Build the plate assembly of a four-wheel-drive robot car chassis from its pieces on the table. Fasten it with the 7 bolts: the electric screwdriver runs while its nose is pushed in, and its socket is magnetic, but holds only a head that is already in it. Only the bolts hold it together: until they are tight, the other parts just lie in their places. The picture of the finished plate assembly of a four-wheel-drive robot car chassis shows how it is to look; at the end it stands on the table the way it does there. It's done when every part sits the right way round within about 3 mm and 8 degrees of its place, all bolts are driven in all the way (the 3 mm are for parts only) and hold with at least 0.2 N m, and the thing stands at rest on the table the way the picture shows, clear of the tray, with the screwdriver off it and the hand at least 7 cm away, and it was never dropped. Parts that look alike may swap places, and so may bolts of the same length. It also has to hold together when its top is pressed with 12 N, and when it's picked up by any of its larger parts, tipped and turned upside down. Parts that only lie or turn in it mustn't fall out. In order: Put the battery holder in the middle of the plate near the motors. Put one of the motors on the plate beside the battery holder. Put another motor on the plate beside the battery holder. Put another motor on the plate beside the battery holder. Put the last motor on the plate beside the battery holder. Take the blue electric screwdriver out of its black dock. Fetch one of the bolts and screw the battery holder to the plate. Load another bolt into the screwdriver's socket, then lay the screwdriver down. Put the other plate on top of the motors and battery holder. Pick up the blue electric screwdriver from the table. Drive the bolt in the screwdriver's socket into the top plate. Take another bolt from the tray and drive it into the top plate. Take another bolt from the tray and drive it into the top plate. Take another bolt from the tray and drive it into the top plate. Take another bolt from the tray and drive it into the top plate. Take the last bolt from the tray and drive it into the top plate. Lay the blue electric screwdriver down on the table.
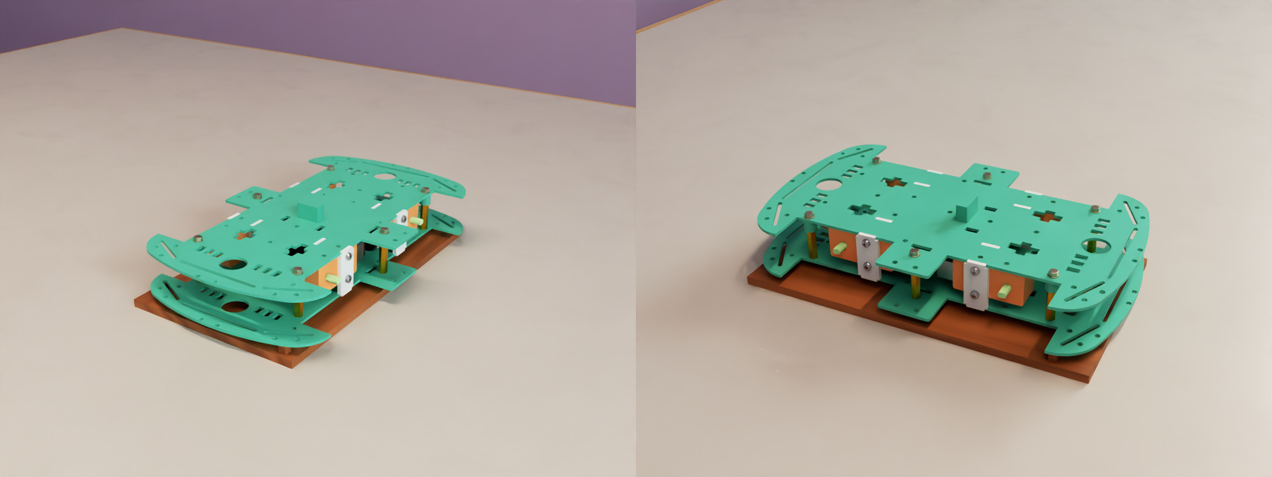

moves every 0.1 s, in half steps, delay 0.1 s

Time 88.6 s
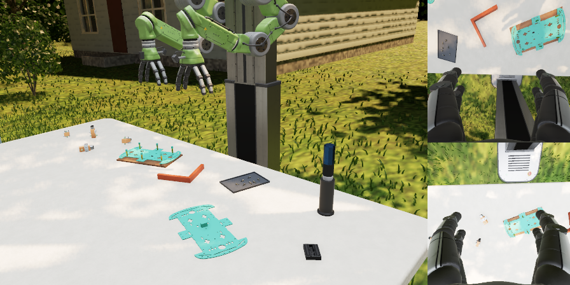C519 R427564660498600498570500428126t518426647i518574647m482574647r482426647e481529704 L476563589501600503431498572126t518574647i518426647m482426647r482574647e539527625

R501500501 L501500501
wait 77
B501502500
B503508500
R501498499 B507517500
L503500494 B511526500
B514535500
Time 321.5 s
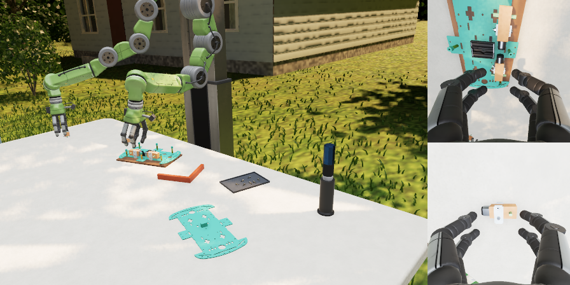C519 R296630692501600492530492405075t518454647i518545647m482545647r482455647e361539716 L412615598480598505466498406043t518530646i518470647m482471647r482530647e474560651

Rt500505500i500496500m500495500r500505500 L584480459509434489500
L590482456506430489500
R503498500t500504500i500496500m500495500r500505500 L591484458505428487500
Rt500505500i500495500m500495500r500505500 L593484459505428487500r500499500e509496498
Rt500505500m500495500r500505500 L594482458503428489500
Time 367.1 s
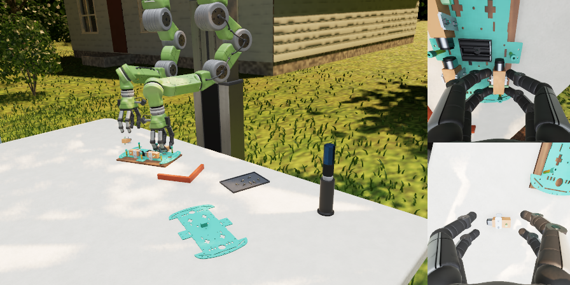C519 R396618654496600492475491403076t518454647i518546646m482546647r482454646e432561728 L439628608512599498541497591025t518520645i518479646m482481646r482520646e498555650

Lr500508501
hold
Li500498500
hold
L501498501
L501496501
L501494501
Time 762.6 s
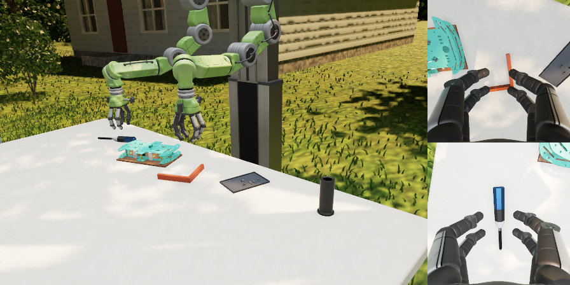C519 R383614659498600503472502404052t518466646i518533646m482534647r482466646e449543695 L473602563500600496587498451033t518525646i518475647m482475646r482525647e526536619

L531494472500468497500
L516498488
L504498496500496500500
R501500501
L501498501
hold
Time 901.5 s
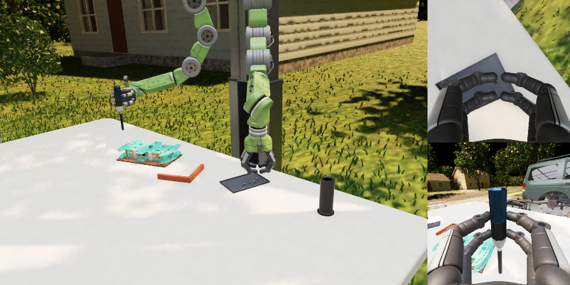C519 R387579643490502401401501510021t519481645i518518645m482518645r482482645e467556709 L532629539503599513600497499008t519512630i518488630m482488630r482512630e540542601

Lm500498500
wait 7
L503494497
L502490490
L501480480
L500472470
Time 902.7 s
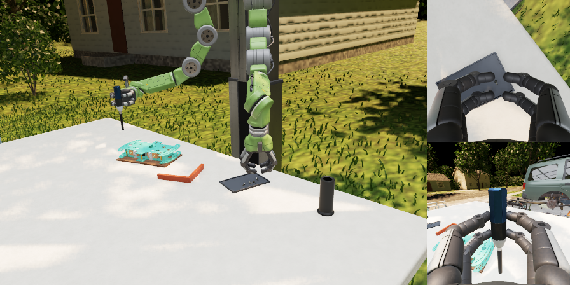C519 R387579643490502401401501510021t519481645i518518645m482518645r482482645e467556709 L532628538503599513600497499013t519514631i518486630m482486631r482514631e540541600

L500472470
L501478477
L502486487499500501500
Ri500465480
hold
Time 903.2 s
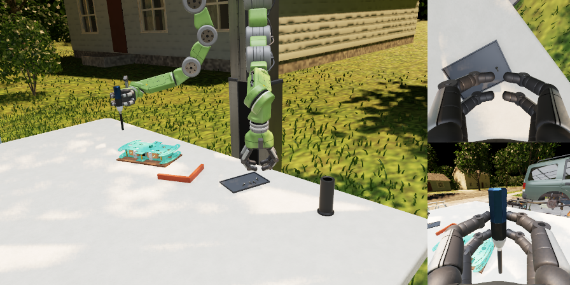C519 R387579643490502401401501510021t519481645i518518645m482518645r482482645e467556709 L532623532503599513600498499013t519514631i518486630m482486631r482514631e539538594

hold
hold
hold
hold
hold
hold
hold
hold
Rr500537479
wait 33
L501502504500498500500
L500508508500494500500
L498518518500488500500
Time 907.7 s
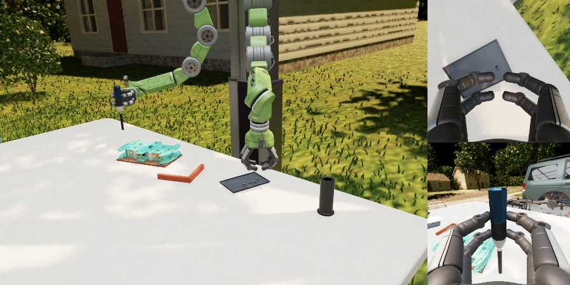C519 R387579643490502401401501510021t519481645i518518645m482518645r482482645e467556709 L532623532502599513600498499013t519514631i518486630m482486631r482514631e540538595

L496530531500482500500
L495538537500480500500
L496540534499480499500
L496538525499484499500
L496534517
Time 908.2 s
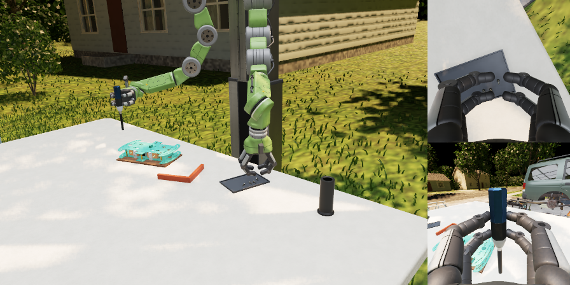C519 R387579643490502401401501510021t519481645i518518645m482518645r482482645e467556709 L531631538501599513599497514013t519514631i518486630m482486631r482514631e540541599

Rt499524488 L498526510500496500500
L500516506
L500510503
L501510504
L501510504
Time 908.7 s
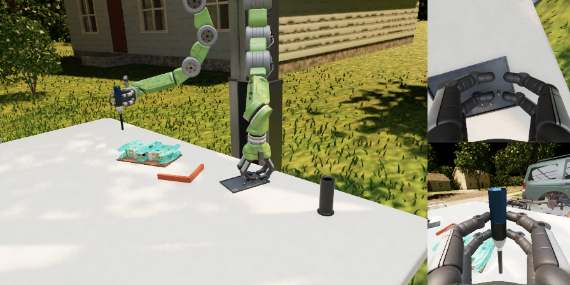C519 R387579643490502401401501510021t518481645i518518645m482519645r482482645e467556709 L530636540501599512598497518013t519514631i518486630m482486630r482514630e540543600

Lm500499502
Lt500498499i500501500m500500501
Lt500496498i500504498m500503499r500497499
Lt500495497i500507497m500505498r500494498
Lt500495498i500507497m500506498r500493498
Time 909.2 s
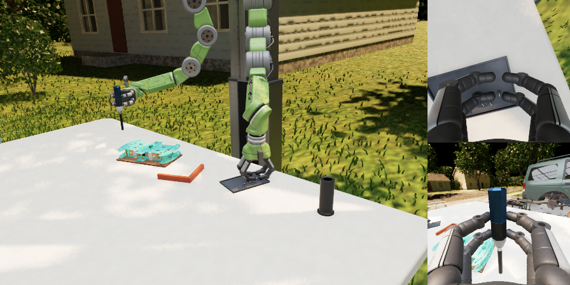C519 R387579644490502401401501510021t518481645i518518645m482519645r482482645e467556709 L530637540501599512598497518007t519512629i518488629m482488628r482512628e539543600

Li500505498m500505499
Lt500497499i500504498m500504499r500495499
Lt500498500i500502500m500502500r500496500
Rm500465481 Lt500497500i500503499m500502500r500495499
Lt500498500i500502500r500495500
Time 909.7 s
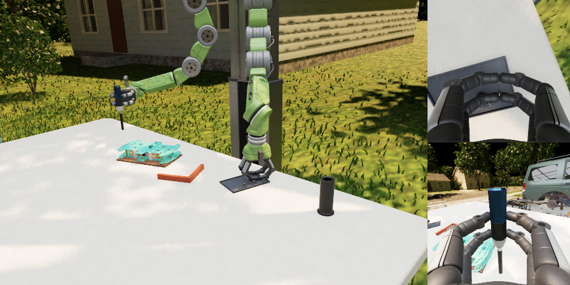C519 R387579644490502401401501510021t518481645i518518645m482519645r482482645e467556709 L530637540502599512598496518000t519507628i518494628m482494627r482509628e539543600

Lt500497499i500504499m500503500r500494499
Lm500503499
Lt500497499i500505498r500493498
Lm500504499
Lt500496499i500505498r500492498
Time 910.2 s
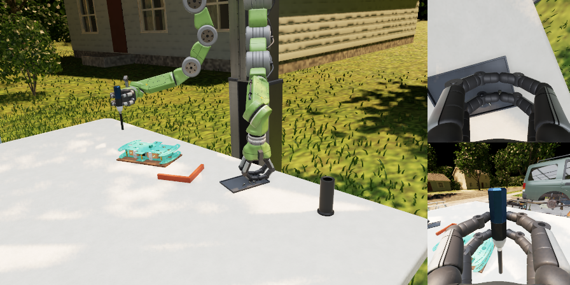C519 R387579644490502401401501510021t518481645i518518645m482519645r482482645e467556709 L530636540502599512598496518000t519506629i518494628m482495628r482509628e539543600

Lt500496498m500504498
hold
Rt501524488
hold
hold
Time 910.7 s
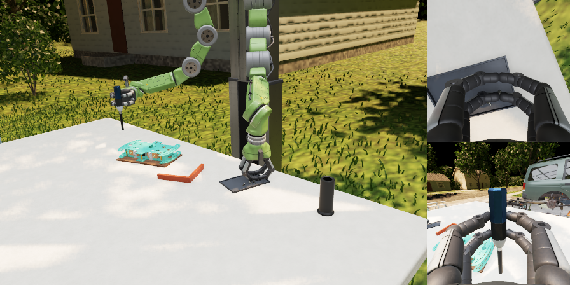C519 R387579644490502401401501510021t519481645i518518645m482519645r482482645e467556709 L530636540502599512598496518000t519506629i518494629m482495629r482509629e539543600

Lt500497498
L500502503i500505498m500503498r500494498
L500494500i500504498
L500490500m500503498
L500488500t500498499m500503498
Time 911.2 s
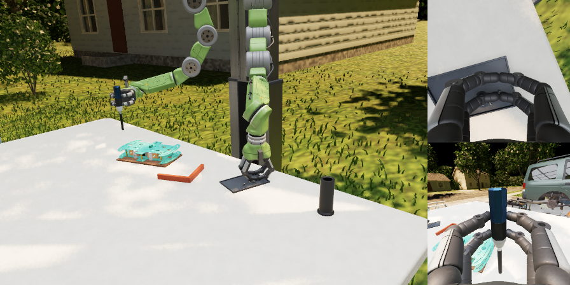C519 R387579643490502401401501510021t519481645i518518645m482518645r482482645e467556709 L530636540501599513598496518000t519506629i518494629m482494629r482508629e539543600

L501486501r500496498
L501482501
L500478503i500503498m500503498
L500476503
Rt499524488 L501478504
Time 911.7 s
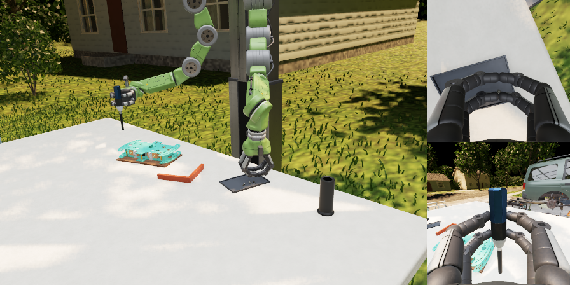C519 R387579643490502401401501510021t519481645i518518645m482518645r482482645e467556709 L530632540501599512598497518000t519506630i518494629m482493629r482507629e540542601

L501480501
L503486500
hold
hold
hold
hold
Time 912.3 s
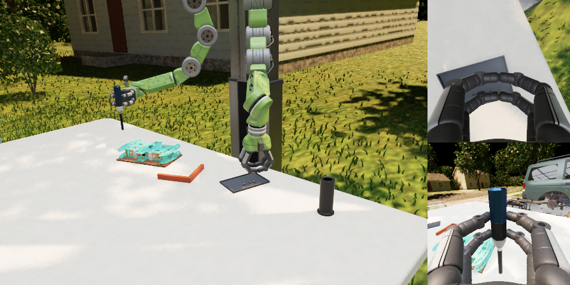C519 R387579643490502401401501510021t518481645i518518645m482519645r482482645e467556709 L530629540501599513598497518000t519506630i518494629m482493629r482507629e540541602

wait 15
Rt501524488
hold
hold
hold
hold
Rr500537478
hold
hold
hold
hold
hold
hold
hold
hold
Rt499524488
hold
hold
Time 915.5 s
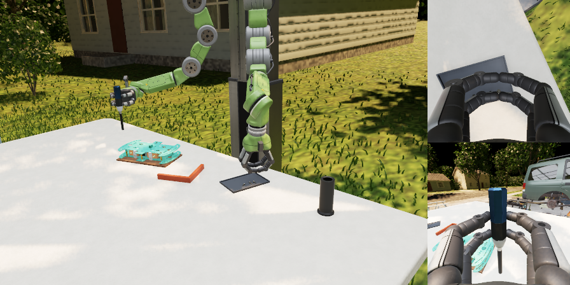C519 R387579643490502401401501510021t519481645i518518645m482519645r482482644e467556709 L530629540501599513598497518000t519506630i518494629m482493629r482507629e540541602

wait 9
L501496501
L501488501
L497480503500502500500
L485468508499512501500
L471458518497522503500
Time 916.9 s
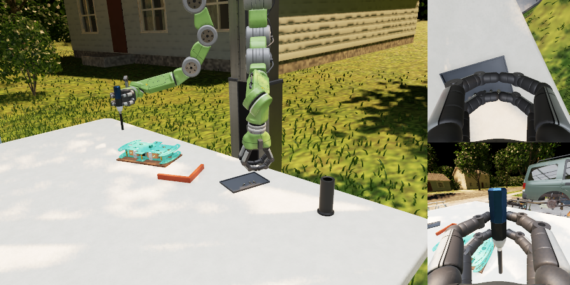C519 R387579643490502401401501510021t518481645i518518645m482519645r482482644e467556709 L530626540501599513599497517000t519506630i518494629m482493629r482507629e540541603

Rm499465481 L453454532497536503500
Ri499465480m499465481 L439456542496550504500
Ri499465480m499465481r499537478 L427460547496558504500
Ri499465480m499465481r499537478 L422464552496562504500
Ri499465480m499465481r499537478 L420470551497562506500
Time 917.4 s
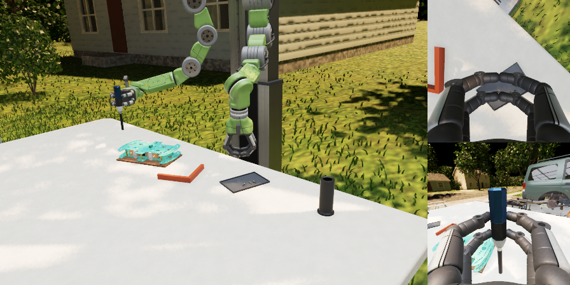C519 R387579643490502401401501510021t518481645i518518645m482519645r482482644e467556709 L515615549502600507598499478000t519506630i518494629m482493629r482507629e537539613

Ri499465480m499465481r499537478 L418474553498564504500
Ri499465480m499465481r499537478 L417480551497564503500
Ri499465480m499465481r499537478 L418484550497566503500
Ri499465480m499465481r499537478 L420488551497566503500
Rt501524488i499465480m499465481r499537478 L421490553499566501500
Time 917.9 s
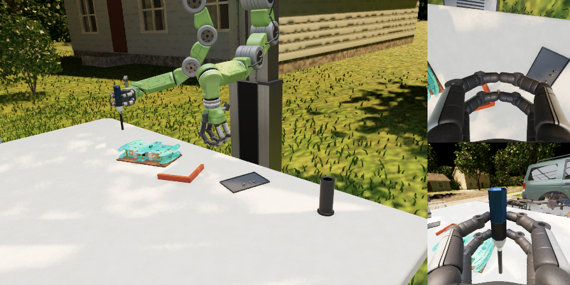C519 R387579643490502401401501510021t518481645i518518645m482519645r482482644e467556709 L494610560503600502570499429000t519506630i518494629m482493629r482507629e533539620

Ri499465480m499465481r499537478 L418494556499566501500
Ri499465480m499465481r499537478 L415496555499566501500
Ri499465480m499465481r499537478 L415502553499564499500
Ri499465480m499465481r499537478 L417508551499564499500
Ri499465480m499465481r499537478 L418514553500564497500
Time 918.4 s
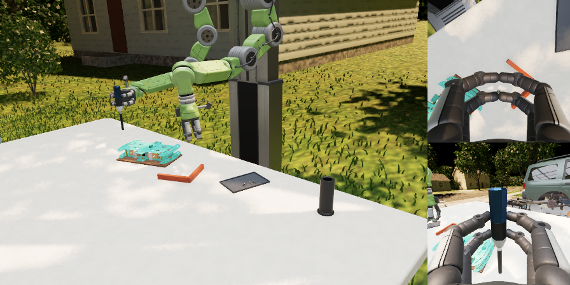C519 R387579644490502401401501510021t519481645i518518645m482518645r482482644e467556709 L472609573505600498519497402000t519506630i518494629m482493629r482507629e527540622

Ri499465480m499465481r499537478 L422518554500564497500
Ri499465480m499465481r499537478 L425518552500562497500
Ri499465480m499465481r499537478 L431518546501556499500
Ri499465480m499465481r499537478 L449512536500542500500
Ri499465480m499465481r499537478 L469508523500528500500
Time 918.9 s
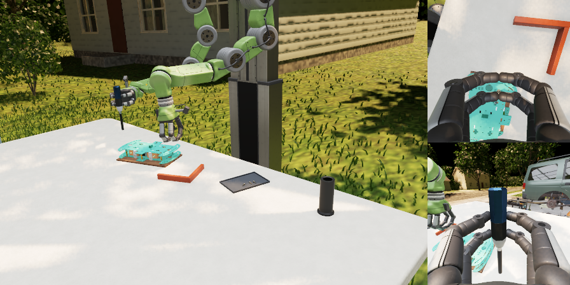C519 R387579644490502401401501510021t519481645i518518645m482518645r482482644e467556709 L452614585507600495466498406000t519506630i518494629m482493629r482507629e515540622

Ri499465480m499465481r499537478 L488504511500514500500
Ri499465480m499465481r499537478
R503496500i499465480m499465481
hold
hold
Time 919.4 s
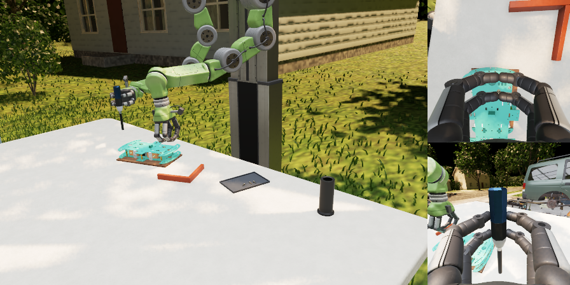C519 R387579644490502401401501510021t519481645i518518645m482518645r482482644e467556709 L449615587507600494457498410000t519506630i518494629m482493629r482507629e511540623

hold
hold
Rt499524488
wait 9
Rm499465481
Rm499465481r499537478
Rm499465481r499537478 L503504500
Rm499465481r499537478 L503510500
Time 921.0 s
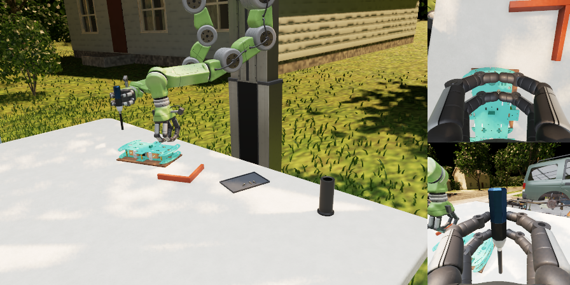C519 R387579644490502401401501510021t518481645i518518645m482519645r482482644e467556709 L449615587507600495458498409000t519506630i518494629m482493629r482507629e512541623

Rm499465481r499537478 L503524500
Rm499465481r499537478 L503536500500502503500
Rm499465481r499537478 L503540500
Ri499465480m499465481r499537478 L501536501
Ri499465480m499465481r499537478 L500524500500500500500
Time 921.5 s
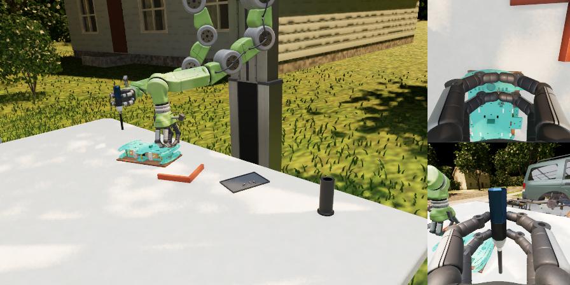C519 R387579644490502401401501510021t518481645i518518645m482519645r482482644e467556709 L449622587506600495457498410000t519506630i518494629m482493629r482507629e511543622

Ri499465480m499465481r499537478 L503514500
Ri499465480m499465481r499537478 L501504499t500499499i500502499m500502499r500498499
Ri499465480m499465481r499537478 Lt500502500i500499500m500499500r500501500
Ri499465480m499465481r499537478 Lt500505500i500496501m500496501r500503501
Ri499465480m499465481r499537478 Lt500505501i500495502m500495502r500504502
